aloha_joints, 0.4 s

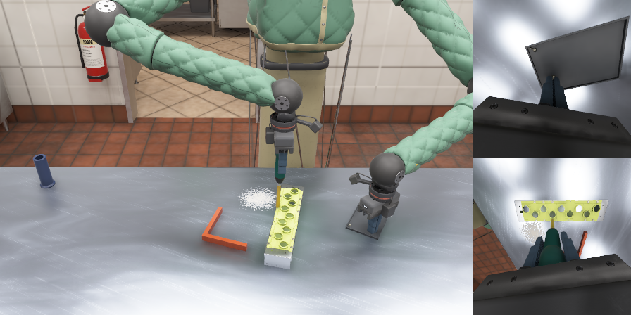R joints 79 42 -102 114 -107 75 -14, 655 -113 201, 0 2 -100, 100 -1 0, 34. L joints 43 37 -70 96 52 -82 86, 707 157 15, 1 -1 -100, -53 85 -1, 2. Torso joints 848. Base. Camera 1618 -223 877, -83 -1 -56, -1 100 0
[0.744, 0.648, -1.220, 1.674, 0.909, -1.437, 1.508, 0.02, 1.377, 0.724, -1.785, 1.995, -1.861, 1.304, -0.243, 0.31, 0.848, 0.000, 0.000, 0.000]

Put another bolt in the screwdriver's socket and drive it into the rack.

[0.743, 0.648, -1.220, 1.675, 0.908, -1.435, 1.509, 0.00, 1.372, 0.725, -1.786, 1.994, -1.868, 1.299, -0.243, 0.00, 0.848, 0.000, 0.000, 0.000]
